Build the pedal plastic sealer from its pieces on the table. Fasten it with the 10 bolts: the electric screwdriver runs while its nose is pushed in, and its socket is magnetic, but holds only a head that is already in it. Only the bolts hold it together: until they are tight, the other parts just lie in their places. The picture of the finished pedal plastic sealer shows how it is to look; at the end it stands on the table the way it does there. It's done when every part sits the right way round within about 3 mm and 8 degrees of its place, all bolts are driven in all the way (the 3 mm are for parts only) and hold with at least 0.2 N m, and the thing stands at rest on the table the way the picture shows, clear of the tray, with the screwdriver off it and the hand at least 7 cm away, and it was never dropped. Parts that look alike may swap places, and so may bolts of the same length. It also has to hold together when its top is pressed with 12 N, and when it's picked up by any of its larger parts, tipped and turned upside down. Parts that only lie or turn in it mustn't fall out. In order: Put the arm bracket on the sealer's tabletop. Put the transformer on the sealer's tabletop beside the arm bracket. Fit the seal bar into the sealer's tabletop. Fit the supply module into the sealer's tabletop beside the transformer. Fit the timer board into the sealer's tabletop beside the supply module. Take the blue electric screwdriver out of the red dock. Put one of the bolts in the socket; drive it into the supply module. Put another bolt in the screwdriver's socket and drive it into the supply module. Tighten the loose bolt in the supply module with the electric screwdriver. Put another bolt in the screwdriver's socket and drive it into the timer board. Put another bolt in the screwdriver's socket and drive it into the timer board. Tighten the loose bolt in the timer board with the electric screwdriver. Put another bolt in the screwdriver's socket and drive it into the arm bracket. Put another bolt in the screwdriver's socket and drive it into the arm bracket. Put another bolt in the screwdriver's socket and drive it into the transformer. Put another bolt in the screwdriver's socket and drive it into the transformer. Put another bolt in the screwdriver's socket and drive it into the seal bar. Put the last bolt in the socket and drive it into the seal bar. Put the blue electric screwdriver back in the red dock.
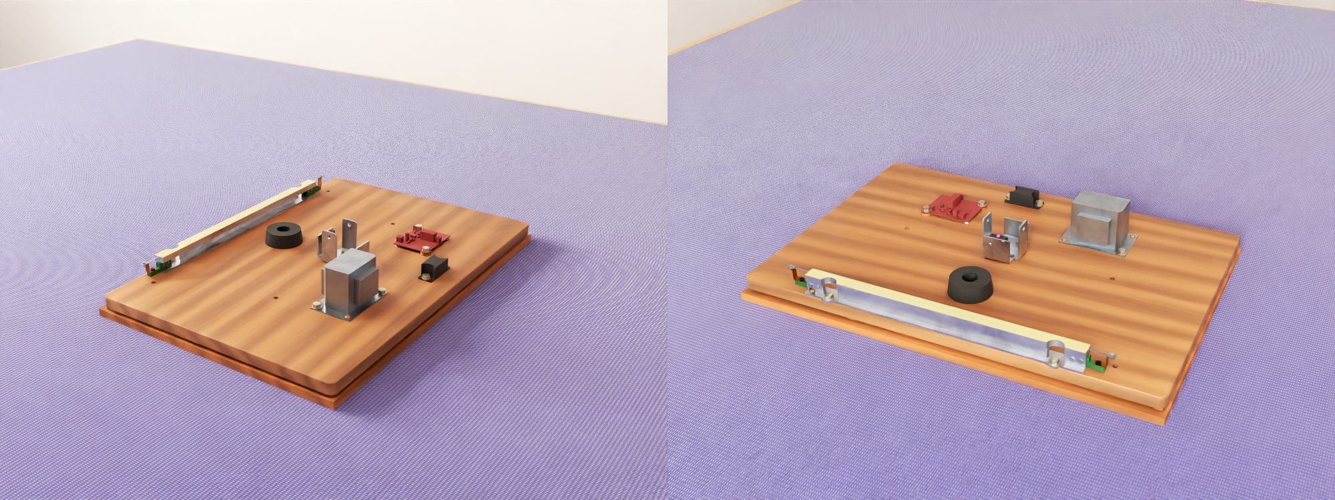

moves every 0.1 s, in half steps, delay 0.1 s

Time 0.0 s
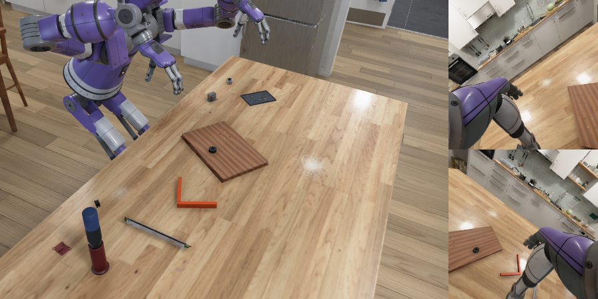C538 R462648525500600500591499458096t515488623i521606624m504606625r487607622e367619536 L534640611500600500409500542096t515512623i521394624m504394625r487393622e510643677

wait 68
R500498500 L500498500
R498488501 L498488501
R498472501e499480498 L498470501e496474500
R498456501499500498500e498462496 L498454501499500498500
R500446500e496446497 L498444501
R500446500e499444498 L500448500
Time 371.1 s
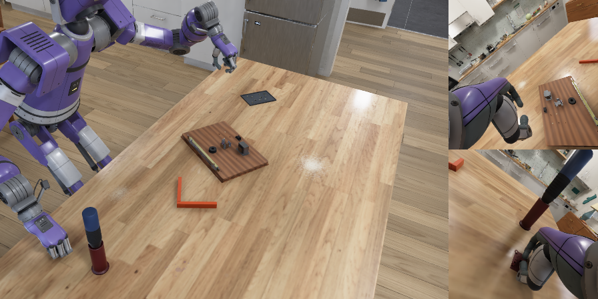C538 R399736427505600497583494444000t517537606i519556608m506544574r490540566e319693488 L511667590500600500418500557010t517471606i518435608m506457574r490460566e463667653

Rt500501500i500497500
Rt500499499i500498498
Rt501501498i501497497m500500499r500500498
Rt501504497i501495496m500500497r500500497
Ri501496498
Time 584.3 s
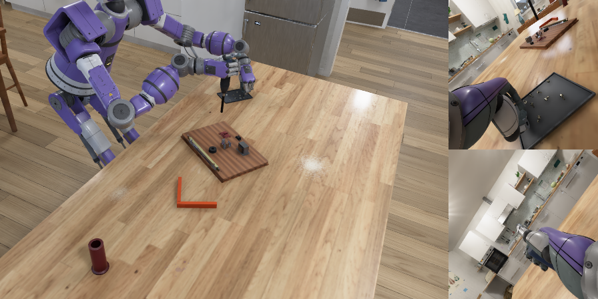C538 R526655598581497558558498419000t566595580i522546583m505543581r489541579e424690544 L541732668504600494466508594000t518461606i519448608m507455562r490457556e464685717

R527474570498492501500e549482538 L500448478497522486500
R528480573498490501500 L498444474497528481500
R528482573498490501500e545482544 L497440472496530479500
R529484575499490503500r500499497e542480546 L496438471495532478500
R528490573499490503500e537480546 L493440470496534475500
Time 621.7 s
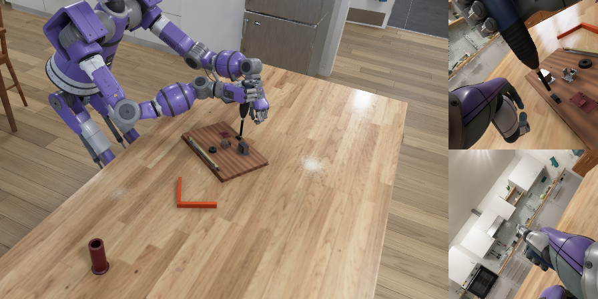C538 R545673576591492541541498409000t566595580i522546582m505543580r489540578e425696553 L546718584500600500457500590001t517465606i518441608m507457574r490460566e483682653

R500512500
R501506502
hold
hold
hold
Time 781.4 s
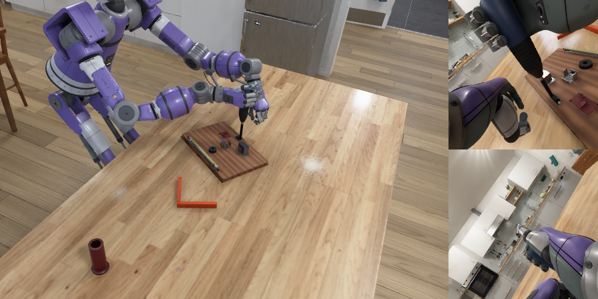C538 R545676576590492542542498409000t565595580i521544581m505541579r489538577e423698555 L546718584500600500457500590002t518465607i518441608m506457574r490460566e482682652

hold
R504498498
hold
R503500501
hold
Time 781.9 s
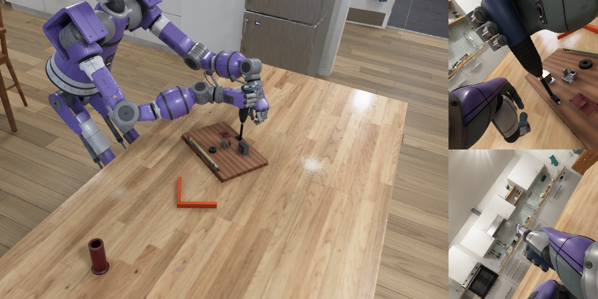C538 R546677575591492542542498409000t565595580i521544581m505541579r489538577e424698555 L546718584500600500457500590002t518465607i518441608m506457574r490460566e482682652

R500500504
R498500505
R496500505
hold
R496500497
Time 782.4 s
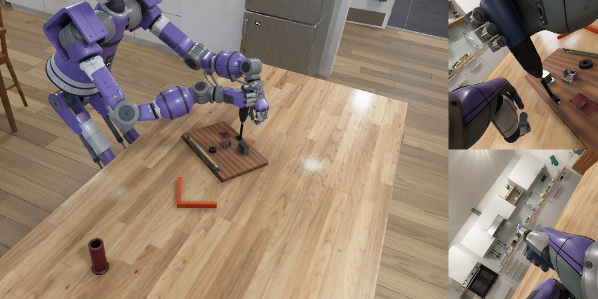C538 R545677576591492542542498409000t565595580i521544581m505541579r489538577e423698555 L546718584500600500457500590002t518465607i518441608m506457574r490460566e482682652

R498498496r500500496
R500498496
R503500496e504494494
R504500495
R504500500
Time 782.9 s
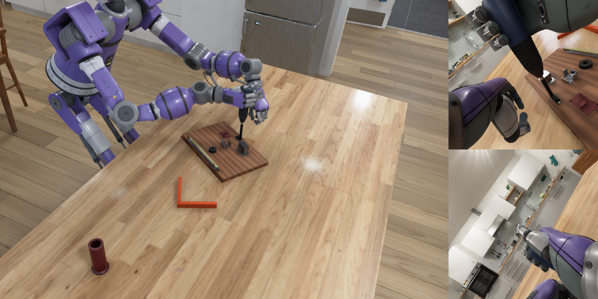C538 R545677575590491542542498409000t565595580i521544581m505541579r489538577e424698555 L546718584500600500457500590002t518465607i518441608m506457574r490460566e482682652

R504500503
R502500504
R500500504r500500496
R497500504
R495500503
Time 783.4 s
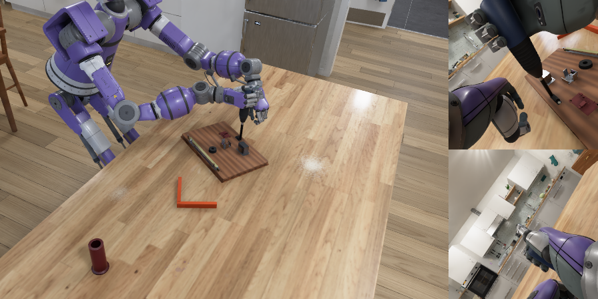C538 R546677576591492542542498409000t565595580i521544581m505541579r489538577e424698555 L546718584500600500457500590002t518465607i518441608m506457574r490460566e482682652

R496500500
hold
R499498498
R501498497
hold
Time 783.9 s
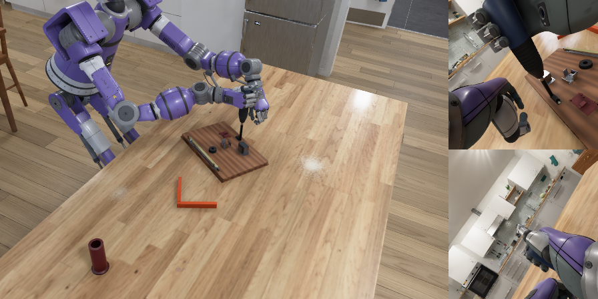C538 R545677576590491542542498409000t565595580i521543581m505541579r489538577e423698555 L546718584500600500457500590002t518465607i518441608m506457574r490460566e482682652

R503498501
hold
hold
hold
hold
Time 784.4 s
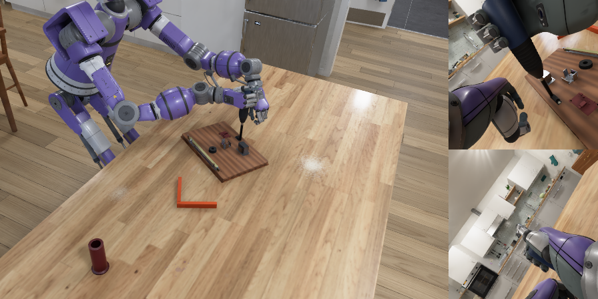C538 R545677576591492542542498409000t565595580i521543581m505541579r489538577e424698555 L546718584500600500457500590002t518465607i518441608m506457574r490460566e482682652

hold
hold
hold
hold
hold
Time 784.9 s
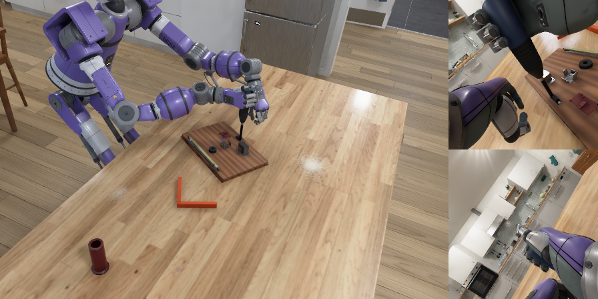C538 R545677576591491542542498409000t565595580i521543581m505541579r489538577e424698555 L546718584500600500457500590002t518465607i518441608m506457574r490460566e482682652

hold
hold
hold
hold
hold
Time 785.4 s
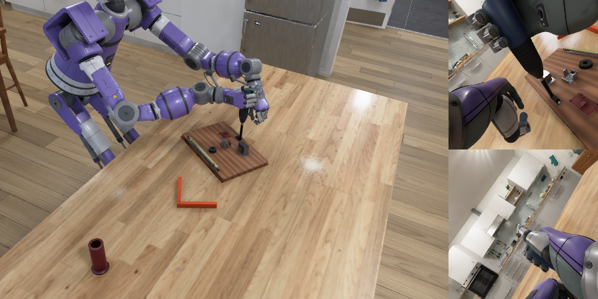C538 R545677576591491542542498409000t565595580i521543581m505541579r489538577e424698555 L546718584500600500457500590002t518465607i518441608m506457574r490460566e482682652

hold
R500500500
R501502502
R501504502
hold
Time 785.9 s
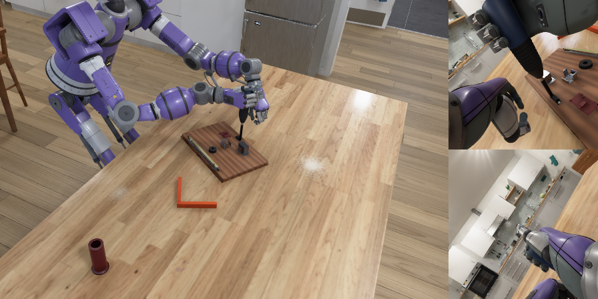C538 R546677576590492542542498409000t565595580i521543581m505541579r489538577e424698556 L546718584500600500457500590002t518465607i518441608m506457574r490460566e482682652

R500506500
R499508498
hold
R500506500
R500508500
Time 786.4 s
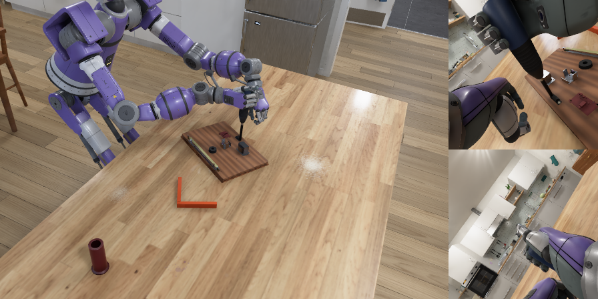C538 R545678576590492542542497409000t565595580i521543581m505541579r489538577e424698556 L546718584500600500457500590002t518465607i518441608m506457574r490460566e482682652

hold
R500510500
R500510500
R500510500
R502510499
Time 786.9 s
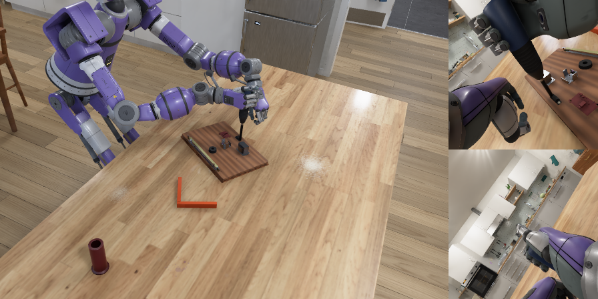C538 R546678576590492542542497409000t566595580i521543581m505541579r489538577e424698556 L546718584500600500457500590002t518465607i518441608m506457574r490460566e482682652

hold
R501510497
hold
hold
hold
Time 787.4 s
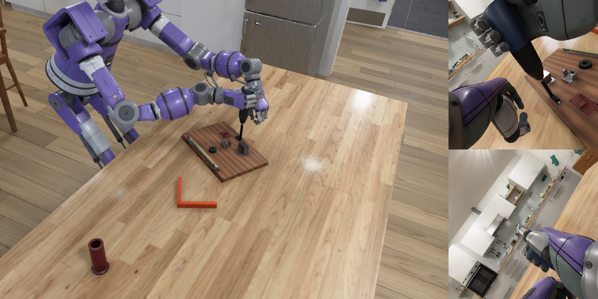C538 R546679576590493542542497409000t566595580i521543581m505541579r489538577e424698556 L546717584500600500457500590002t518465607i518441608m506457574r490460566e482682652

hold
hold
hold
hold
hold
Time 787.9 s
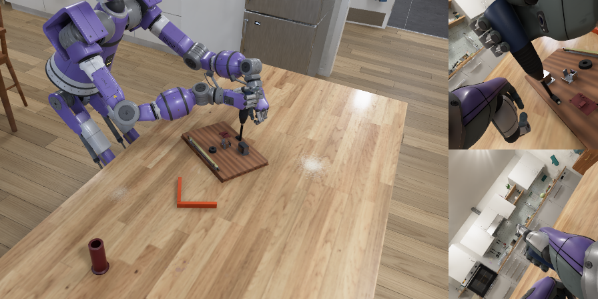C538 R546679576590493542542497409000t566595580i521543581m505541579r489538577e424698556 L546717584500600500457500590002t518465607i518441608m506457574r490460566e482682652

hold
hold
Rt499501500i501500494m500501494r500500496
R500508500
hold
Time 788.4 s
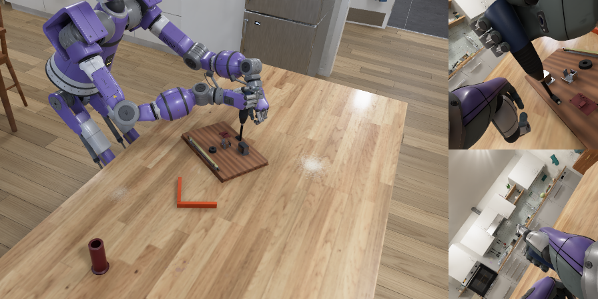C538 R546679576590493542542497409000t567594580i522543581m505540579r489538576e424698556 L546717584500600500457500590002t518465607i518441608m506457574r490460566e482682652

hold
hold
hold
hold
hold
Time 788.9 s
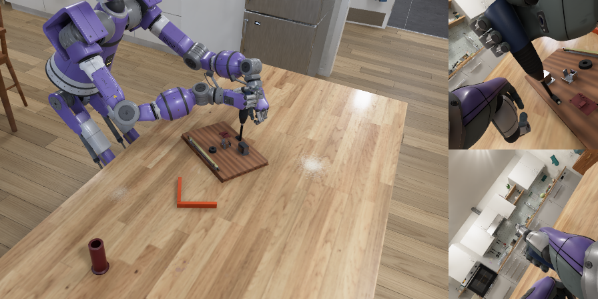C538 R546679576590493542542497409000t568594580i522542581m505540579r489537576e424698556 L546717584500600500457500590002t518465607i518441608m506457574r490460566e482682652

hold
hold
hold
hold
hold
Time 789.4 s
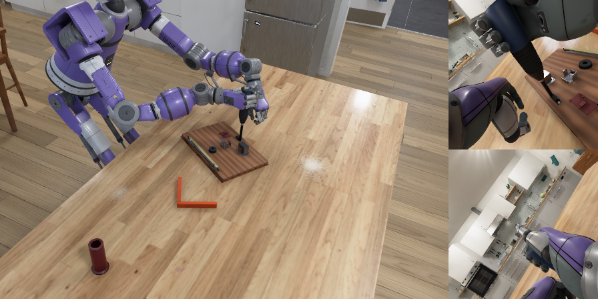C538 R546679576590493542542497409000t568594580i522542581m505540579r489537576e424698556 L546717584500600500457500590002t518465607i518441608m506457574r490460566e482682652

hold
hold
hold
hold
hold
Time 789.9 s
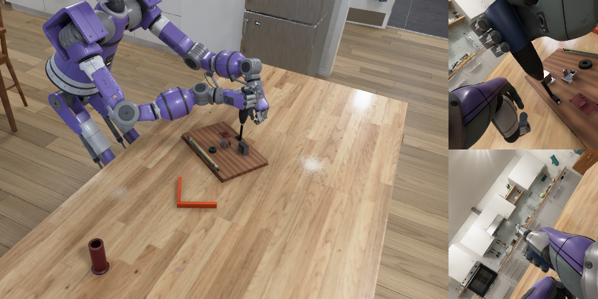C538 R546679576590493542542497409000t568594580i522542581m505540579r489537576e424698556 L546717584500600500457500590002t518465607i518441608m506457574r490460566e482682652

hold
hold
hold
hold
hold
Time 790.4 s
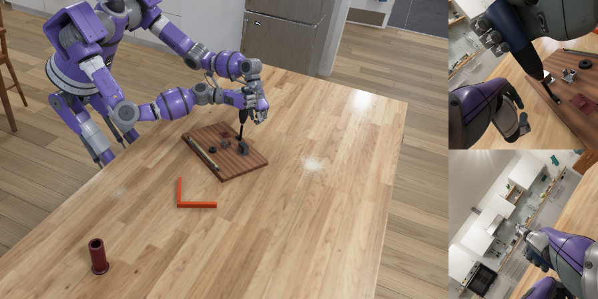C538 R546679576590493542542497409000t568594580i522542581m505540579r489537576e424698556 L546717584500600500457500590002t518465607i518441608m506457574r490460566e482682652

hold
hold
hold
hold
hold
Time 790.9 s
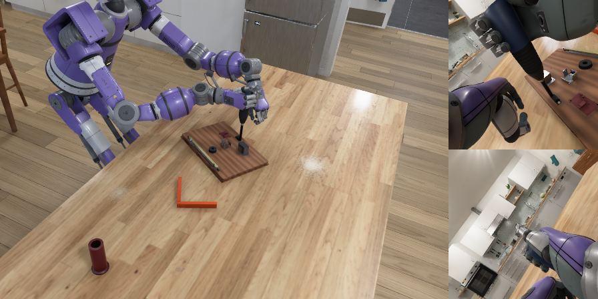C538 R546679576590493542542497409000t568594580i522542581m505540579r489537576e424698556 L546717584500600500457500590002t518465607i518441608m506457574r490460566e482682652

hold
hold
hold
hold
hold
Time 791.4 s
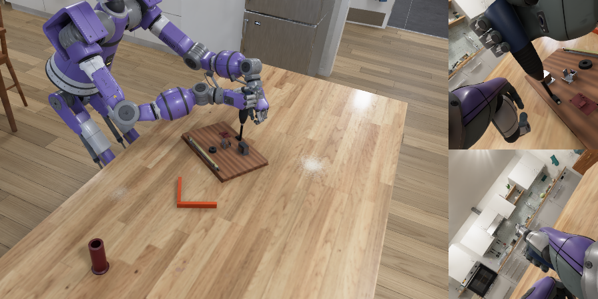C538 R546679576590493542542497409000t568594580i522542581m505540579r489537576e424698556 L546717584500600500457500590002t518465607i518441608m506457574r490460566e482682652

hold
hold
hold
hold
hold
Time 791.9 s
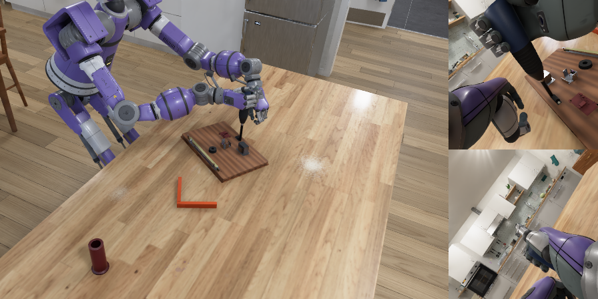C538 R546679576590493542542497409000t568594580i522542581m505540579r489537576e424698556 L546717584500600500457500590002t518465607i518441608m506457574r490460566e482682652

hold
hold
hold
hold
hold
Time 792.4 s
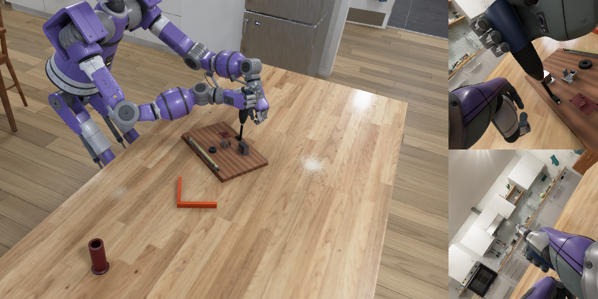C538 R546679576590493542542497409000t568594580i522542581m505540579r489537576e424698556 L546717584500600500457500590002t518465607i518441608m506457574r490460566e482682652

hold
hold
hold
hold
hold
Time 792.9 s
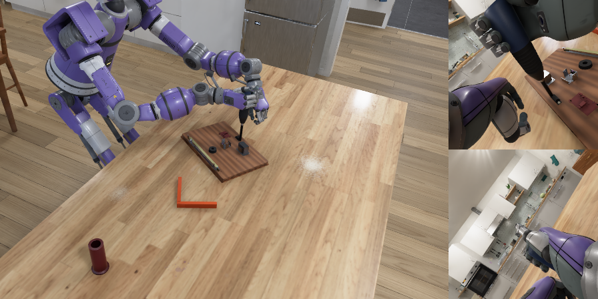C538 R546679576590493542542497409000t568594580i522542581m505540579r489537576e424698556 L546717584500600500457500590002t518465607i518441608m506457574r490460566e482682652

hold
hold
hold
hold
hold
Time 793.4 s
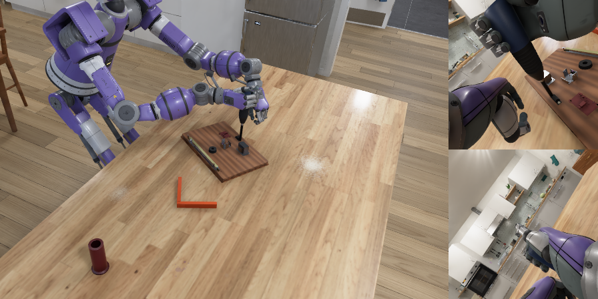C538 R546679576590493542542497409000t568594580i522542581m505540579r489537576e424698556 L546717584500600500457500590002t518465607i518441608m506457574r490460566e482682652

hold
hold
hold
R499506498 L500500504
R499504498 L497498517500502500500
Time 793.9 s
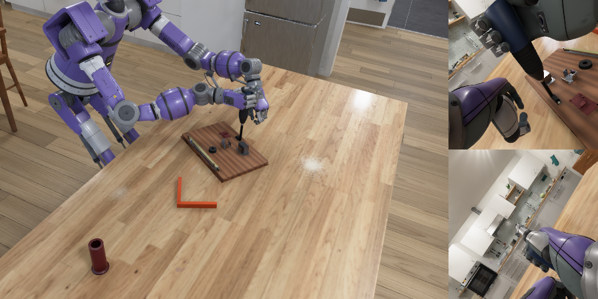C538 R546679576590493542542497409000t568594580i522542581m505540579r489537576e424698556 L546717584500600500457500590002t518465607i518441608m506457574r490460566e482682652

R499500498e499500498 L496494536
R500496500 L492492556500504500500
R500490500 L489488575500506500500
R499482498 L485486593500506500500
R499468498 L483486603500506500500
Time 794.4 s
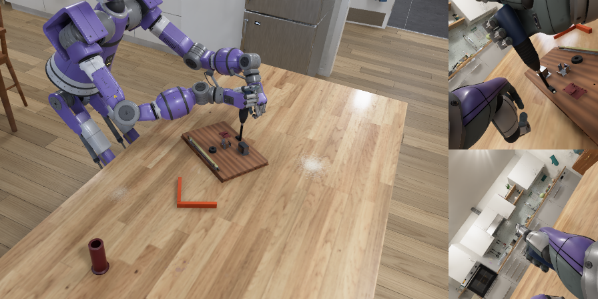C538 R546678576591493542542498409000t567594580i522542581m505540579r489537576e424698555 L544715597500600500460500592002t518465607i518441608m506457574r490460566e481688666

R498456501e512482485 L482488606500508500500
R498452501 L483494607501508502500
R496446505499496503500 L485504607498506501500
R489448505499490503500 L487514606498506501500
R480448508500482500500 L488526603496506500500
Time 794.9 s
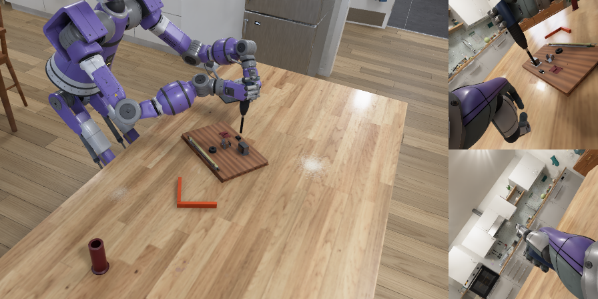C538 R545666577590492543543498410000t567594580i522542581m505540579r489537576e426693550 L540714624501600499465502594002t518465607i518441608m506457574r490460566e475692687

R478456509500480500500e491486464 L487532601496508500500
R482462509498482501500 L484536600496508500500
R488478508 L484534591496506500500
R495490503498496501500 L485532584497504499500
R498496501 L487526567497504499500
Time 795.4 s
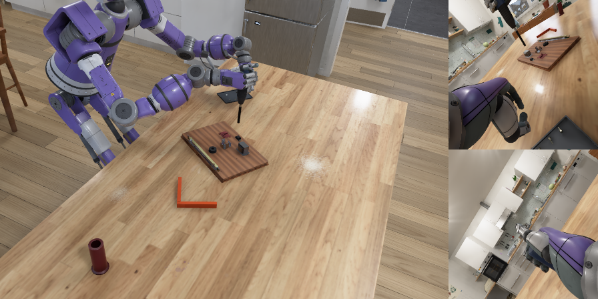C538 R540657579584492554554498416000t567594580i522542581m505540579r489537576e425690544 L537722649502600495471506596002t518465607i518441608m506457574r490460566e465694703

L491518547
L495510530500502500500
R500500500 L497504513
hold
hold
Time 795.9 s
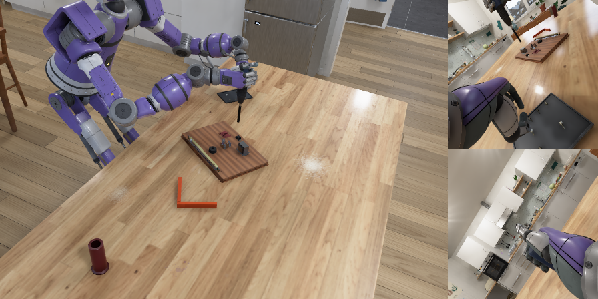C538 R540657579583492555555498416000t567594580i522542581m505540579r489537576e425690544 L535725658502600494473507596002t518465607i518441608m506457574r490460566e463694707

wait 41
L500500500500502500500
L498500501500508500500
L499500503500518500500
L502502504503528501500
L504502503504538500500
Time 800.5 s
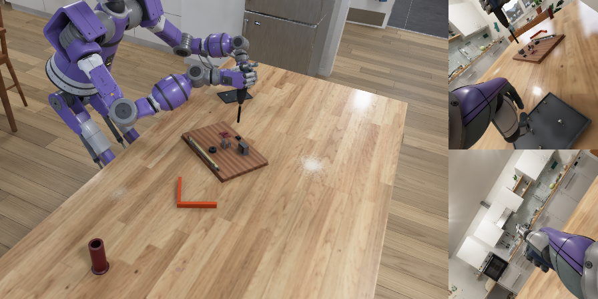C538 R540657579583492555555498416000t567594580i522542581m505540579r489537576e425690544 L535725659502600494482506598002t518465607i518441608m506457574r490460566e465692706

L504500503506548499500
L505498504506554499500
L505498504504556500500
L505500504503556501500
L505500504501556502500
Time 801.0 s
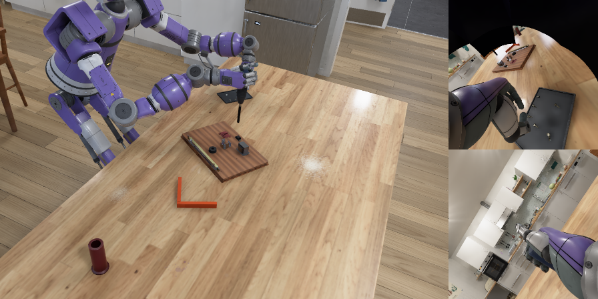C538 R540657579583492555555498416000t567594580i522542581m505540579r489537576e425690544 L536726660500600498526502597002t518465607i518441608m506457574r490460566e477684699

L505498506499556503500
L507498505497556504500
L507498505497552504500
L505500504496546502500
L504500503496538502500
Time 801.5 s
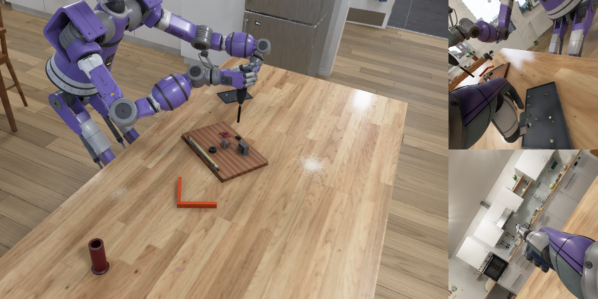C538 R540657579583492555555498416000t567594580i522542581m505540579r489537576e425690544 L538725661496600496568505573002t518465607i518441608m506457574r490460566e489672686

L504500503498526501500
L501498502500514500500
L501500502502506499500
hold
hold
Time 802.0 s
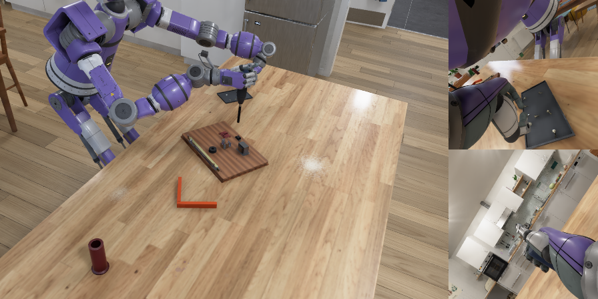C538 R540657579583492555555498416000t567594580i522542581m505540579r489537576e425690544 L538725661495600496579507560002t518465607i518441608m506457574r490460566e492667680

hold
hold
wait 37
L498500496
L491500487502504499500
L485500476502506499500
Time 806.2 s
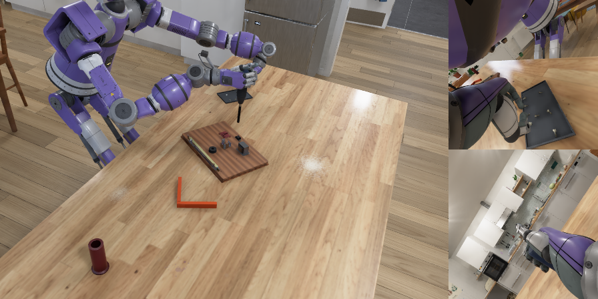C538 R540657579583492555555498416000t567594580i522542581m505540579r489537576e425690544 L537725660495600496580506560002t518465607i518441608m506457574r490460566e491668681

L480500465500508500500
L475500461500510500500
L478500466498510501500
L483500475497506504500e496506500
hold
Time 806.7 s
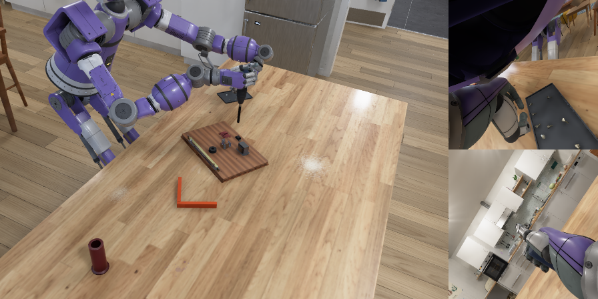C538 R540657579583492555555498416000t567594580i522542581m505540579r489537576e425690544 L532726652494600496584507554002t518465607i518441608m506457574r490460566e489674681

L496498497
hold
hold
L500500500
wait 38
L501500502
L506500512501498497500
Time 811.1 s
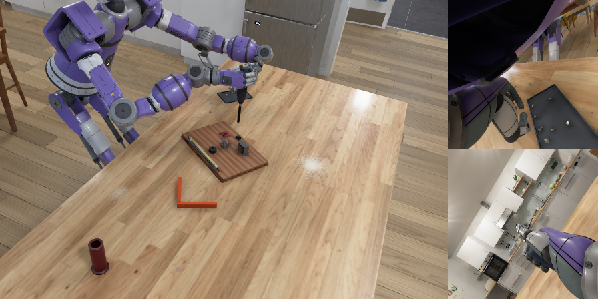C538 R540657579583492555555498416000t567594580i522542581m505540579r489537576e425690544 L532725652494600496584507554002t518465607i518441608m506457574r490460566e489674682

L512500523503494496500e504486516
L517500534501492497500
L520498539500490500500
L520500535498492501500
L515500526499494503500
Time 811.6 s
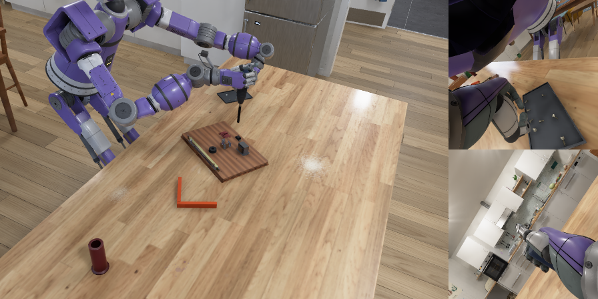C538 R540657579583492555555498416000t567594580i522542581m505540579r489537576e425690544 L536725660495600496580506559002t518465607i518441608m506457574r490460566e491669683

L507500514
hold
hold
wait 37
L500502500
L497512504
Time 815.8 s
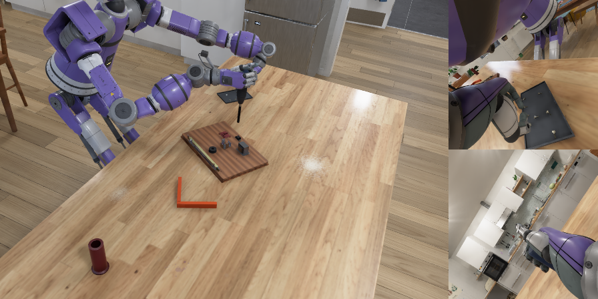C538 R540657579583492555555498416000t567594580i522542581m505540579r489537576e425690544 L537725662494600496580507560002t518465607i518441608m506457574r490460566e492666681

L495524507
L491536513500502500500
L491542513499504498500
L494536510
L496526505e511480461
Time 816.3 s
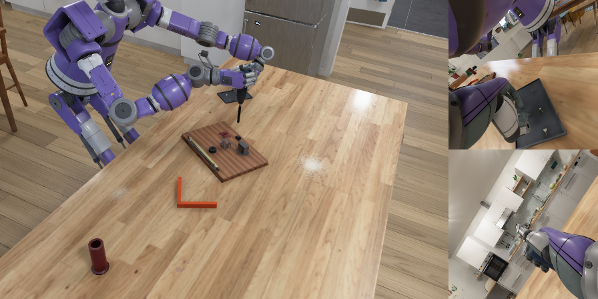C538 R540657579583492555555498416000t567594580i522542581m505540579r489537576e425690544 L536733664495600495581507559002t518465607i518441608m506457574r490460566e492667679

L498514501
L498508501e500502496
hold
hold
hold
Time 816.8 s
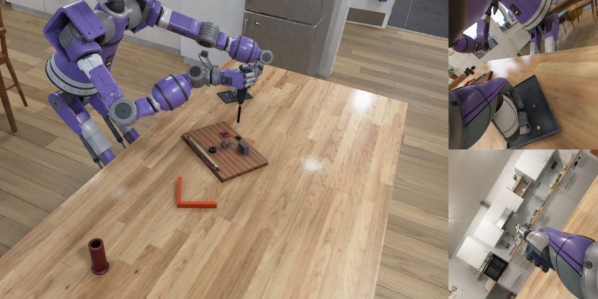C538 R540657579583492555555498416000t567594580i522542581m505540579r489537576e425690544 L535736664495600495581507559001t517465606i518441608m506457574r490460566e493666676

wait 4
Lt500499500i500503500
Lt500497500i500505500
Li501505500
L497502499t500497501i501505500
Li501504500
